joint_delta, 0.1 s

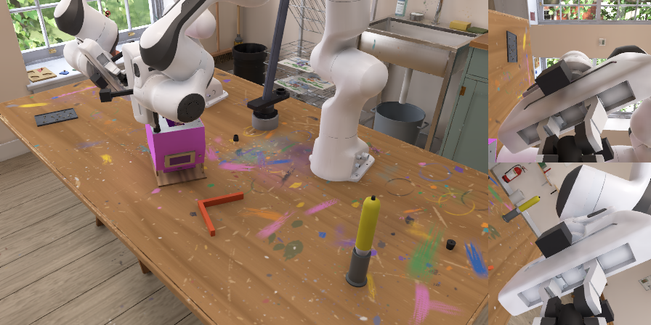R joints -1 10 20 129 102 75 -21, 544 -12 330, 0 100 0, 50 0 87, 19. L joints 15 8 3 129 101 76 -48, 543 16 331, -1 -100 -5, 0 -5 100, 16. Camera 1031 974 735, -58 -61 -54, -73 69 0

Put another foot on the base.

R500499500500500500501517 L500500500500500500500485
